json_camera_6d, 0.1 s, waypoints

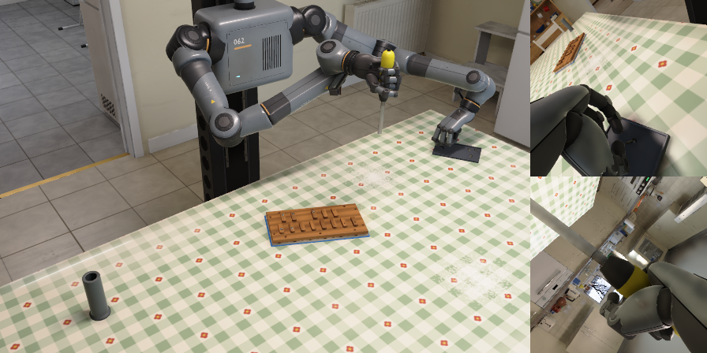R 317 -218 1360, 19 55 -81, 98 -10 16, 0, tips 38 58 105, 24 37 71, 6 36 70, -12 32 64. L 604 -104 1843, 2 84 54, 85 -29 43, 0, tips 17 -34 108, 25 -58 109, 6 -44 75, -13 -40 66. Base. Camera 950, -2 -84 -55
{"right": {"position": [0.317, -0.218, 1.360], "rotation": [-0.004, 0.830, 0.558, 0.983, -0.100, 0.156], "gripper": 0.000, "thumb": [0.038, 0.058, 0.105], "index": [0.024, 0.037, 0.071], "middle": [0.006, 0.036, 0.070], "ring": [-0.012, 0.032, 0.064]}, "left": {"position": [0.604, -0.104, 1.843], "rotation": [-0.519, -0.459, 0.722, 0.855, -0.294, 0.428], "gripper": 0.000, "thumb": [0.017, -0.034, 0.108], "index": [0.025, -0.058, 0.109], "middle": [0.006, -0.044, 0.075], "ring": [-0.013, -0.040, 0.066]}, "base": [0.000, 0.000, 0.000]}

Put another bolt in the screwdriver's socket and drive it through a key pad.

{"right": {"position": [0.317, -0.218, 1.360], "rotation": [-0.004, 0.826, 0.563, 0.983, -0.101, 0.155], "gripper": 0.000, "thumb": [0.037, 0.062, 0.103], "index": [0.023, 0.044, 0.057], "middle": [0.008, 0.046, 0.057], "ring": [-0.012, 0.044, 0.055]}, "left": {"position": [0.604, -0.097, 1.849], "rotation": [-0.526, -0.462, 0.714, 0.850, -0.296, 0.435], "gripper": 0.001, "thumb": [0.017, -0.034, 0.108], "index": [0.025, -0.058, 0.109], "middle": [0.006, -0.044, 0.074], "ring": [-0.013, -0.040, 0.065]}, "base": [0.000, 0.000, 0.001]}
